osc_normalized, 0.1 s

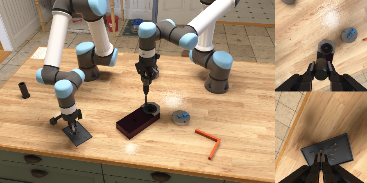R 596 -323 50, 0 0 -100, -86 -50 0, 2. L 361 10 236, 0 0 -100, 51 86 0, 30. Camera 1408 142 1025, -76 -13 -64, -16 99 -1

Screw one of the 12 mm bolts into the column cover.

[0.000, 0.000, 0.000, 0.000, 0.000, 0.000, 1.00, -0.001, -0.002, -0.006, 0.000, 0.000, 0.000, 1.00]
